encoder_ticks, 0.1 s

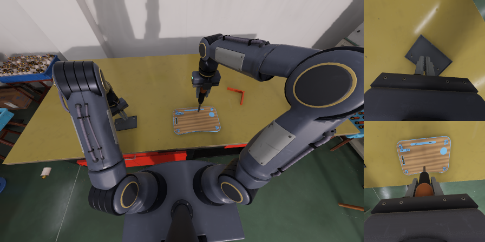R joints -34 21 -19 93 -13 73 20, 442 -140 276, 1 1 -100, 0 -100 -1, 34. L joints -12 49 -44 88 20 58 9, 481 315 69, -13 -12 -98, -65 76 0, 4. Torso joints 480. Base. Camera 41 -6 718, 51 -5 -86, -9 -100 0
1656,2285,1829,3110,1901,2874,2281,34,1907,2600,1544,3045,2272,2703,2153,4,480,0,0,2048

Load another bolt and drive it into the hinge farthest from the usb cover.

1656,2285,1829,3109,1901,2876,2281,24,1950,2598,1535,3045,2261,2627,2051,7,480,0,0,2048
